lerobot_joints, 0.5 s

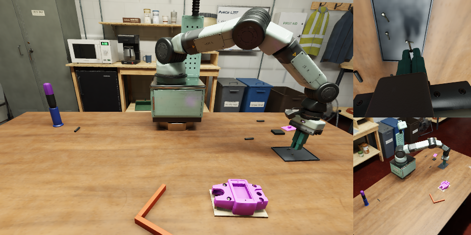R joints -42 71 31 69 -43 54 -23, 318 463 816, 2 -9 -100, 96 29 0, 6. Camera 877 -56 1187, -91 6 -41, 5 100 3
{"j1.pos": -42.4, "j2.pos": 71.4, "j3.pos": 30.8, "j4.pos": 69.4, "j5.pos": -42.6, "j6.pos": 54.3, "j7.pos": -23.4, "grip.pos": 6}

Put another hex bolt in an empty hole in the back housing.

{"j1.pos": -46.0, "j2.pos": 71.4, "j3.pos": 20.8, "j4.pos": 62.6, "j5.pos": -46.6, "j6.pos": 77.4, "j7.pos": -29.9, "grip.pos": 0}
